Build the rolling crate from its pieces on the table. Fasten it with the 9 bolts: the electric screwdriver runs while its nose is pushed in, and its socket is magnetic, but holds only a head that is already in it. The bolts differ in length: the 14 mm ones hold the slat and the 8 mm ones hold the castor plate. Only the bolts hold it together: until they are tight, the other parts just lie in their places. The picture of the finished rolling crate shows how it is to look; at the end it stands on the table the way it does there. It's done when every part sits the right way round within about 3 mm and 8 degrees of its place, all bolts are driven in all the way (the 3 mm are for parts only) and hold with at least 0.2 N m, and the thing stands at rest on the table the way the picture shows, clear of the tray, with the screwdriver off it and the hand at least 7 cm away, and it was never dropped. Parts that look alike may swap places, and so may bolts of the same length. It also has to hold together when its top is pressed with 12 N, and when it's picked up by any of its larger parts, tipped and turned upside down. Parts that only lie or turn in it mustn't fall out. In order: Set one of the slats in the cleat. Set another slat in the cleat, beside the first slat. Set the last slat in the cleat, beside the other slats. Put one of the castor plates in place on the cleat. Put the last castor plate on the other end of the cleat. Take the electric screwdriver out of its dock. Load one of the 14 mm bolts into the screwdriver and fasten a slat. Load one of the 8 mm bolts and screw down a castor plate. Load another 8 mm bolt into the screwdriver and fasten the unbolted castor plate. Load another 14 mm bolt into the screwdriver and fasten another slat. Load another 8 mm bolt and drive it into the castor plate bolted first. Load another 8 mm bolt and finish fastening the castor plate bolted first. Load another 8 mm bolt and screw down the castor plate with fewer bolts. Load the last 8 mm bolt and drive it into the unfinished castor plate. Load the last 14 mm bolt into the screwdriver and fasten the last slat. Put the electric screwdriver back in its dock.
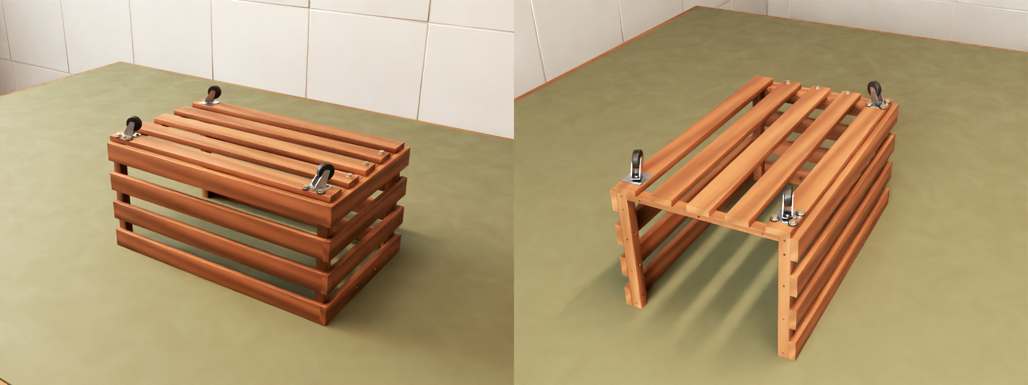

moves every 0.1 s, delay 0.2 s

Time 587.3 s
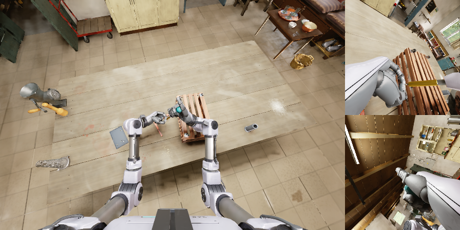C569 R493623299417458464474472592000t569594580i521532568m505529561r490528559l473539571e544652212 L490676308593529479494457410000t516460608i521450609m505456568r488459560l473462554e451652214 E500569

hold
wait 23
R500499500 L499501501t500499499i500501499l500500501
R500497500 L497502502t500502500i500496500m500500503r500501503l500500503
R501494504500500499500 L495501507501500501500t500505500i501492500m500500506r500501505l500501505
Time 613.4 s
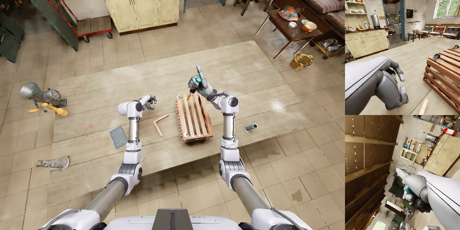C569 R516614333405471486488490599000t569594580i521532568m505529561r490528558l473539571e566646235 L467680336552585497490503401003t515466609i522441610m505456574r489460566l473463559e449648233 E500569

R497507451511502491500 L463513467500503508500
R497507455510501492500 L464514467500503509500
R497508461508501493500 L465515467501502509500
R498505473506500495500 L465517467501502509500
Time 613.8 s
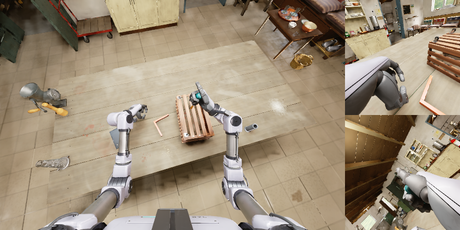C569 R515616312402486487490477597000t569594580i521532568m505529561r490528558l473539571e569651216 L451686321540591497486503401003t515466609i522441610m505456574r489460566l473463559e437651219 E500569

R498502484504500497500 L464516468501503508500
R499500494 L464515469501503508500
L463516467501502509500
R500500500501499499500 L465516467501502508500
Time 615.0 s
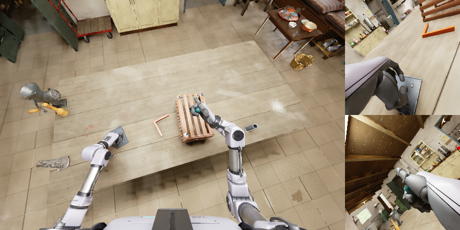C569 R514620299401496487489468594000t569594580i521532568m505529561r490528558l473539571e571651203 L404708280504600499475500403003t515466609i522441610m505456574r489460566l473463559e399636180 E500569

L496512497
L500507500
L500504501
hold
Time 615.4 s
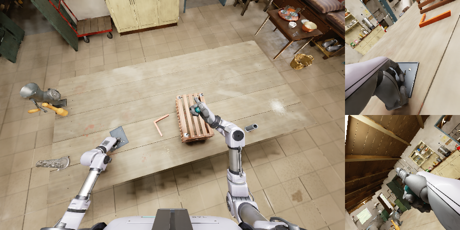C569 R514620299401496487489468594000t569594580i521532568m505529561r490528558l473539571e571651203 L399715275500600500474500403003t515466609i522441610m505456574r489460566l473463559e399635178 E500569

hold
L500500500
hold
hold
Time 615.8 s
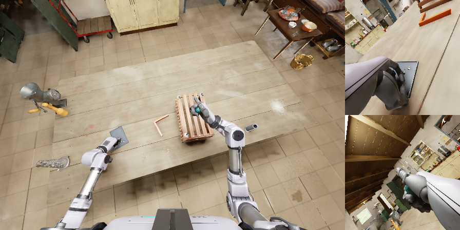C569 R513620299401495487489468594000t569594580i521532568m505529561r490528558l473539571e571651203 L399716275500600499474499403003t516466609i522441610m505456574r489460566l473463559e399636179 E500569

hold
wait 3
L500501500
Lt500497500i500502500
Lt500497499i500503499m500500499
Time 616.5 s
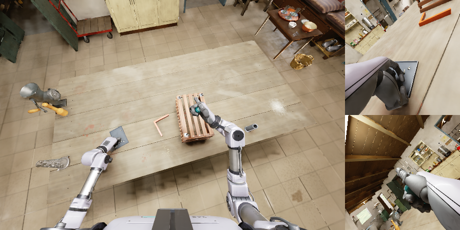C569 R513620299401496487489468594000t569594580i521532568m505529561r490528558l473539571e571651203 L399717275500600499474499403003t516466609i522441610m505456574r489460566l473463559e399636179 E500569

Lm500500497r500499498l500500498
Lt500498499i500502499r500500497
Lm500500497r500500497l500500498
Lm500500498r500500498l500499498
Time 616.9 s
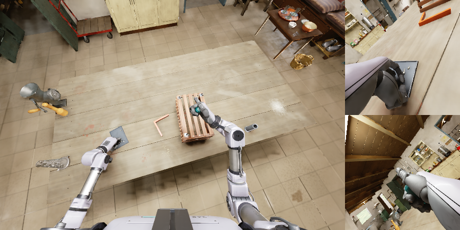C569 R513620299401496487489468594000t569594580i521532568m505529561r490528558l473539571e571651203 L399717275500600499474499403000t516464608i522444609m505456572r489460565l473463558e400636179 E500569

L500501501t500501501i500499501m500500503r500500503l500500502
L501501502m500500504
L502501503
L502501503
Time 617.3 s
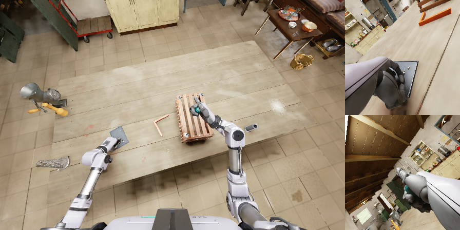C569 R513620299401496487489468594000t569594580i521532568m505529561r490528558l473539571e571651203 L399717276500600500474499403000t516463608i522444609m505457572r489460564l473462558e400636179 E500569

L502501504
L503501505
L504500505
L504500505
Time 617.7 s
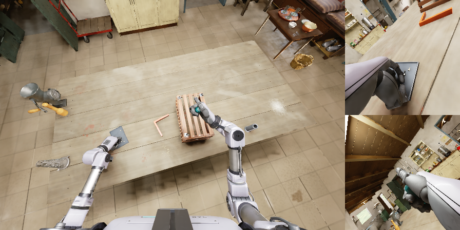C569 R513620299401495487489468594000t569594580i521532568m505529561r490528558l473539571e571651203 L399717277500600499474499403000t516464608i522444609m505456574r489460566l473463559e401637180 E500569

L503501505
L502501505
L502500504i500499501
L503500504
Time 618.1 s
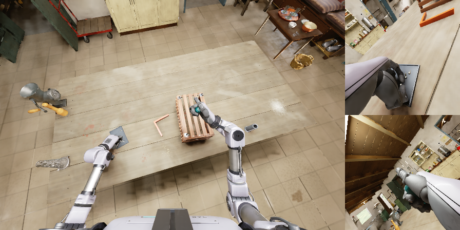C569 R513620299401495487489468594000t569594580i521532568m505529561r490528558l473539571e571651203 L401717279500600500474499403000t516464608i522444609m505456574r489460566l473463559e402639181 E500569

L502500504
hold
Li500498500
L501501500
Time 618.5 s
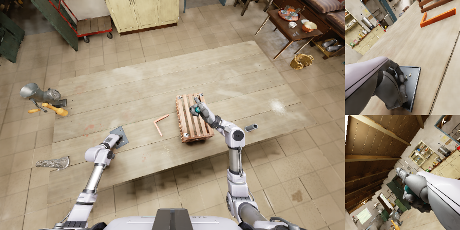C569 R513620299401495487489468594000t569594580i521532568m505529561r490528558l473539571e571651203 L401717281500600499474499403000t516464608i522444610m505456574r489460566l473463559e403640183 E500569

hold
hold
Li500500501
Lt500504500i501496501
Lt500506501i501495501
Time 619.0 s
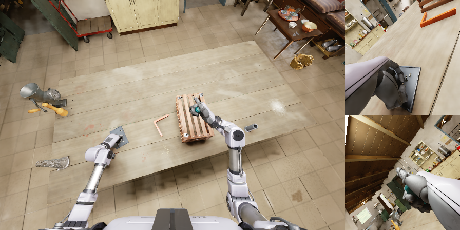C569 R513620299401495487489468594000t569594580i521532568m505529561r490528558l473539571e571651203 L402717281500600499474499403000t516464608i522442609m505456574r489460566l473463559e404640183 E500569

Li501494501
Lt500504501
hold
hold
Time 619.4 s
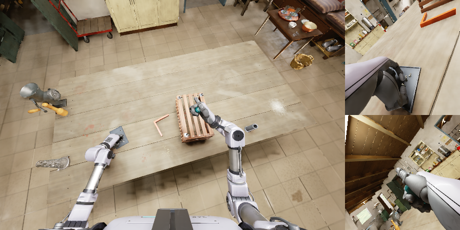C569 R513620299401496487489468594000t569594580i521532568m505529561r490528558l473539571e571651203 L402717281500600500474500403005t516468608i522439610m505456574r489460566l473463559e404640183 E500569

L500500500t499502500
L500498500
L499495500t499501500
L497490501t500498500i500501500
L494487502i500502499
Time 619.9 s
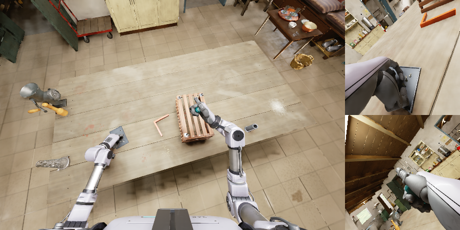C569 R514620299401496487489468594000t569594580i521532568m505529561r490528558l473539571e571651203 L402716281500600499474499403009t515471608i522437610m505456574r489460566l473463559e404640183 E500569

L490486503
L486486503
L484487503i500501500
L487491503
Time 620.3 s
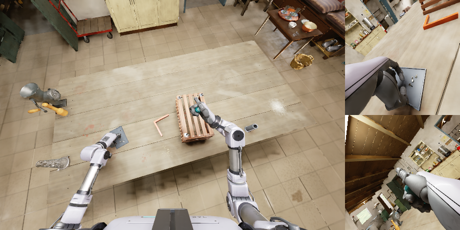C569 R514619299401496487489468594000t569594580i521532568m505529561r490528558l473539571e571651203 L398711281500600499474499403006t515469608i522438610m505456574r489460566l473463559e399637182 E500569

L494496502
hold
hold
hold
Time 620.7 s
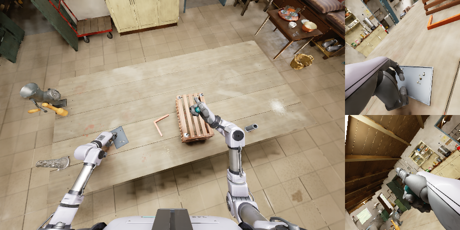C569 R514620299401496487489468594000t569594580i521532568m505529561r490528558l473539571e571651203 L394708282500600499474499403006t515468608i522439610m505456574r489460566l473463559e392633183 E500569

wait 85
Li500499500
L502500500500497500500
L504500500500493500500
L507501499500486500500
L510502499501480500500
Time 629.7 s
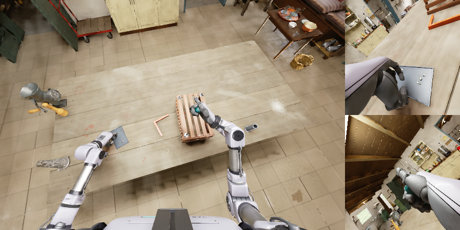C569 R513620299401495487489468594000t569594580i521532568m505529561r490528558l473539571e571651203 L395708282500600499477499403006t515468608i522438610m505456574r489460566l473463559e393633183 E500569

L513502499501475500500
L514502499500473500500
L515504500500472501500
L514506499500473501500
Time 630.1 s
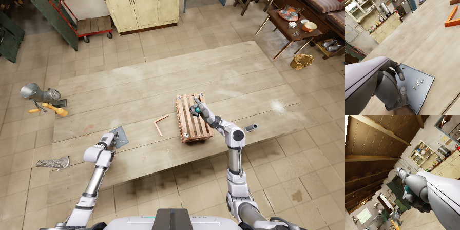C569 R513620299401495487489468594000t569594580i521532568m505529561r490528558l473539571e571651203 L399708282500600500509500400006t515468608i522438610m505456574r489460566l473463559e404639179 E500569

L513510499500477500500
L509513499500483500500
L506514500500489501500
L504514499500495501500
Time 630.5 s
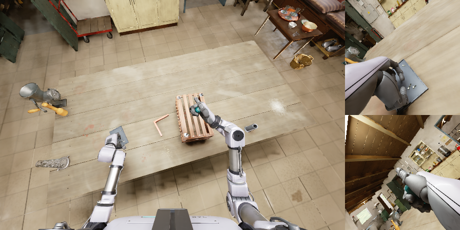C569 R513620299401495487489468594000t569594580i521532568m505529561r490528558l473539571e571651203 L404711281500600500543500410006t515468608i522438610m505456574r489460566l473463559e422646179 E500569

L501510500
L500506500
hold
hold
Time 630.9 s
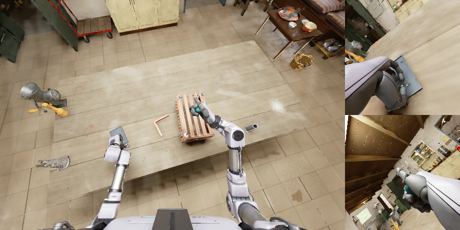C569 R513620299401495487489468594000t569594580i521532568m505529561r490528558l473539571e571651203 L405716281499600500550500413006t515468608i522438610m505456574r489460566l473463559e428648181 E500569

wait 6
L499500501
L499501501
Lt500499500i500501500
Lt500496500i499505500
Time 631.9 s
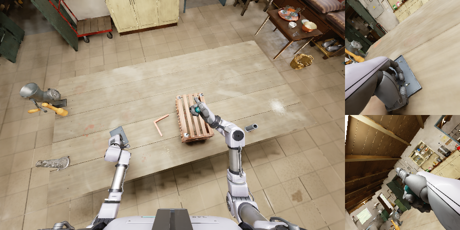C569 R514620299401496487489468594000t569594580i521532568m505529561r490528558l473539571e571651203 L405717281499600500550500413006t515468608i522438610m505456574r489460566l473463559e429648182 E500569

hold
Lt501499499i500501499
Lt501498499i500501499m500500498r500500498l500500498
L500500501m500500497r500500497
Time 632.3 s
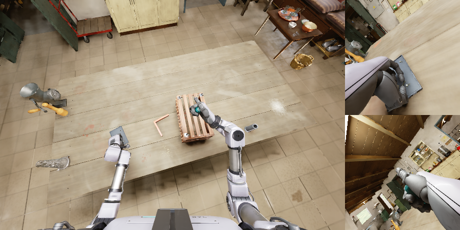C569 R513620299401496487489468594000t569594580i521532568m505529561r490528558l473539571e571651203 L405717281499600500550500413001t515465608i522442610m505456574r489460566l473463559e428648182 E500569

L499497503m500500497l500500498
L498500504t500499500m500500497r500500497l500499498
L498502504i500501500r500499498
L500499500m500500498
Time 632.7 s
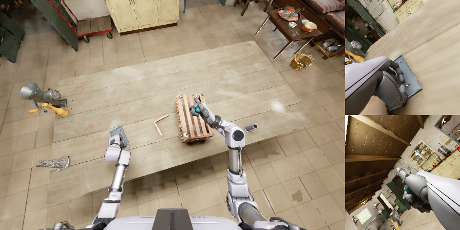C569 R514620299401496487489468594000t569594580i521532568m505529561r490528558l473539571e571651203 L405717282499600500550500413000t516464607i522443609m505456571r489460563l473463557e428648182 E500569

Ll500500499
L501499499t500499500i500501500
hold
hold
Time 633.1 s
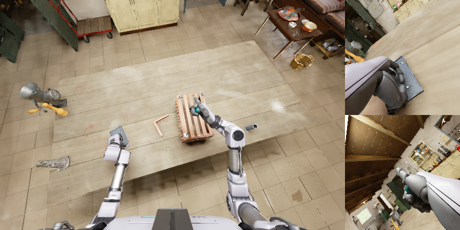C569 R513620299401495487489468594000t569594580i521532568m505529561r490528558l473539571e571651203 L405716282499600500550500413000t516463607i522444609m505456569r489459561l473462556e428648182 E500569

Lt499501501i500499501m500500505r500501505l500501504
hold
L499500501
L498501504m500500502
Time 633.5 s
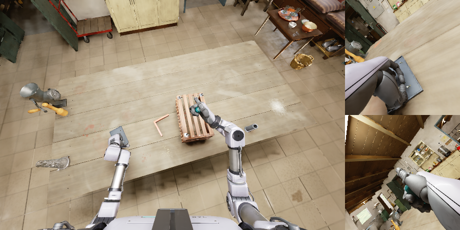C569 R513620299401496487489468594000t569594580i521532568m505529561r490528558l473539571e571651203 L405716282499600500550500413000t516463608i522444609m505456570r489459562l473462556e428648182 E500569

L496501507
L496500507
L496500506
L497501504
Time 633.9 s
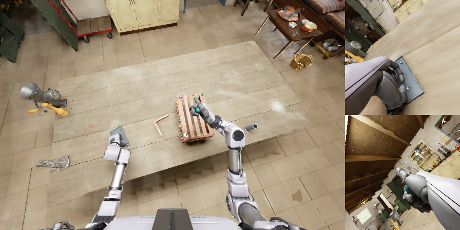C569 R514620299401496487489468594000t569594580i521532568m505529561r490528558l473539571e571651203 L404717283499600500550500413000t515464608i522443609m505456574r489460566l473463559e428648184 E500569

L498501504
L498501504
L498501504
hold
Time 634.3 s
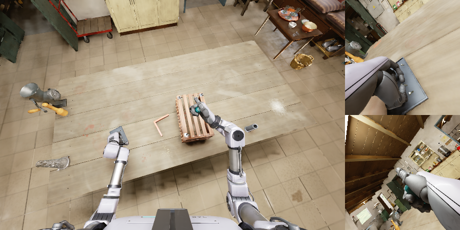C569 R513620299401495487489468594000t569594580i521532568m505529561r490528558l473539571e571651203 L403717286499600500550500413000t515464608i522443609m505457574r489460566l473463559e427649186 E500569

hold
hold
hold
hold
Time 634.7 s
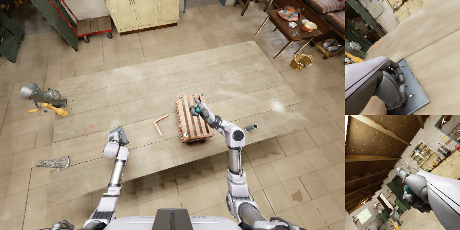C569 R513620299401495487489468594000t569594580i521532568m505529561r490528558l473539571e571651203 L402717287499600500550501413000t515464608i522443609m505457574r489460566l473463559e426649187 E500569

hold
Lt500504501i500496501
Lt500506501i500494501
Lt501507501i501494501
Lt500506501i500495501
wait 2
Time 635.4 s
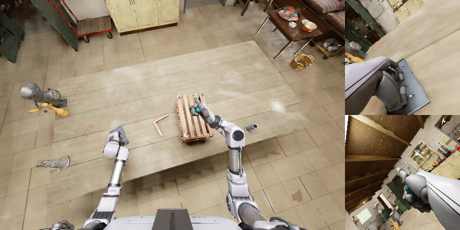C569 R513620299401495487489468594000t569594580i521532568m505529561r490528558l473539571e571651203 L402717287499600500550501413006t516468608i522439610m505457574r489460566l473463559e426649187 E500569

Li500498500
Li500499500
L501500500t500501501i500499500
L500498500t500497499i500502499m500500498r500500499l500500499
L499495500t500496499i500503499m500500497r500500497l500499498
L497491499m500500497l500500498
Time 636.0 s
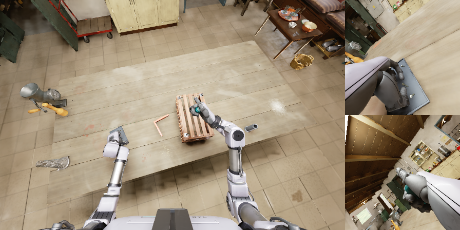C569 R513620299401496487489468594000t569594580i521532568m505529561r490528558l473539571e571651203 L402717287499600500550500413009t516470609i522437610m505457574r489460566l473463559e426649187 E500569

L494488497m500500497r500500497l500500498
L490485494m500500497r500499498l500500498
L487485492r500499498
L487487493t500502501i500499501m500500504r500500504l500500503
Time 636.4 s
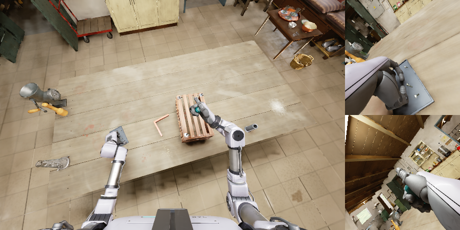C569 R514619299401496487489468594000t569594580i521532568m505529561r490528558l473539571e571651203 L401713286499600500550501413004t516466607i522440609m505456571r489460563l473462557e424648185 E500569

L490491495m500500505
hold
Lr500500501
L500500500
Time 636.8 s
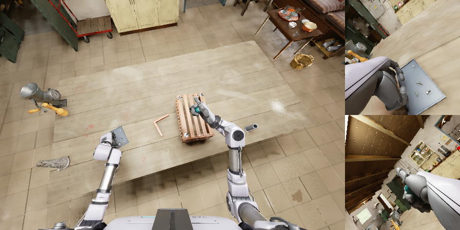C569 R513620299401496487489468594000t569594580i521532568m505529561r490528558l473539571e571651203 L396708283499600500550500413005t516468608i522439609m505457573r489460566l473462559e417645182 E500569

hold
hold
hold
hold
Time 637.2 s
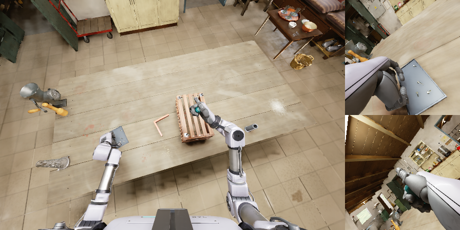C569 R514620299401496487489468594000t569594580i521532568m505529561r490528558l473539571e571651203 L396708283499600500550500413006t516468608i522439609m505456574r489460566l473462559e416645181 E500569

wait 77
B502495506
B506484519
B513470537
B519458552
B522451559
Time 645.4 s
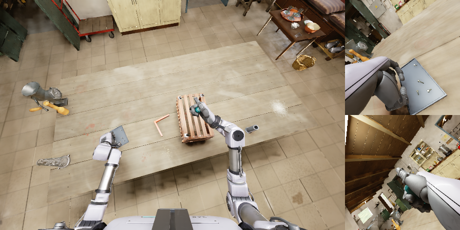C569 R513620299401495486488468594000t569594580i521532568m505529561r490528558l473539571e573651205 L396708282499600500551500414006t516468608i522439609m505456574r489460566l473462559e418645181 E500569

B521452559
B518458552
B514468539
B507483521
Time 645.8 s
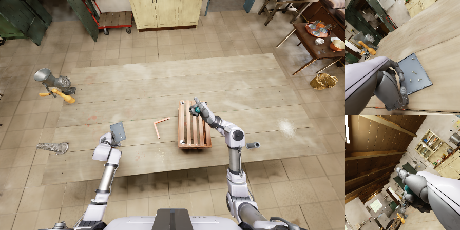C569 R517618304401495485487468594000t569594580i521532568m505529561r490528558l473539571e576650209 L400707286500600500551500414006t516468608i522439609m505456574r489460566l473462559e421643185 E500569

hold
hold
hold
hold
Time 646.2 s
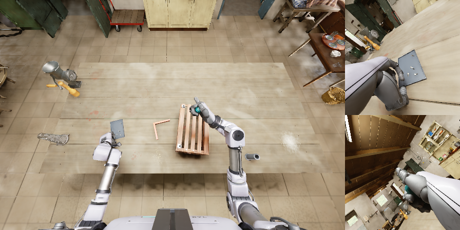C569 R516622298401496485487468594000t569594580i521532568m505529561r490528558l473539571e574654203 L398711280500600500551500414006t516468608i522439609m505456574r489460566l473462559e419648179 E500569

hold
hold
hold
hold
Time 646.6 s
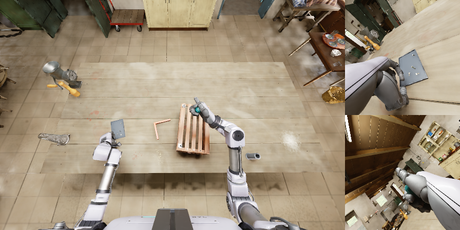C569 R515620298401495486488468594000t569594580i521532568m505529561r490528558l473539571e574651203 L398708281499600500551500414006t516468608i522439609m505456574r489460566l473462559e419645180 E500569

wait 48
L500500501500498500500t500497500i500503500
L500500501501495500500t500498499i500502499r500500499
L501499503501489500500t500497499i500502499m500500498r500500497l500500498
L501499504502482500500i500501499m500500497
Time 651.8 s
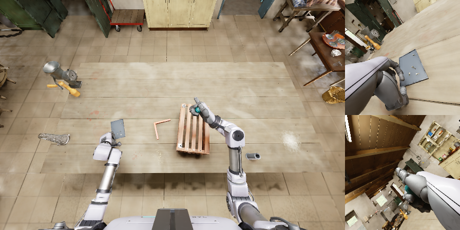C569 R515620298401495486488468594000t569594580i521532568m505529561r490528558l473539571e574651203 L398708281499600500552501415004t516467608i522440610m505456574r489460566l473462559e419645180 E500569

L502499506503477500500m500500497r500500497l500500497
L502500507503473501500m500500497
L502500508503471501500t500499500r500499498l500499498
L503499508503470501500i500501500m500500498
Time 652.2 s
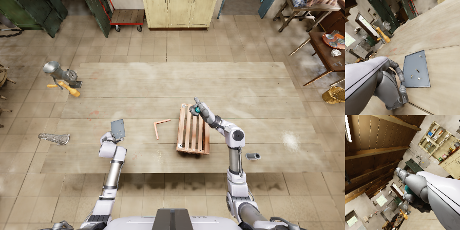C569 R515620298401495486488468594000t569594580i521532568m505529561r490528558l473539571e574651203 L398708283499600504574503433001t516465607i522441608m505456571r489460563l473462557e426648183 E500569

L502499507503470501500
L502500508503470500500
L502500508503470500500t500499500i500501500
L502500508503470501500
